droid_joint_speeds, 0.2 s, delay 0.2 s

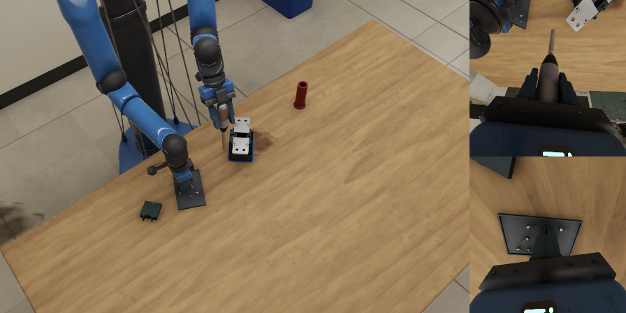R joints -4 6 81 1 -88 -75, 472 -185 16, 0 2 -100, -98 20 0, 3. L joints -33 18 112 -9 -103 14, 526 -38 290, 46 -12 -88, 26 97 0, 39. Torso joints 742. Base. Camera 1242 -577 1359, -45 37 -81, 64 77 -1

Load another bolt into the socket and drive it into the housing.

[0.00, -0.02, 0.14, 0.00, -0.12, 0.01, 1.00, -0.13, 0.07, -0.12, -0.06, 0.03, 0.11, 0.99, 0.000, 0.000, 0.000, 0.00]
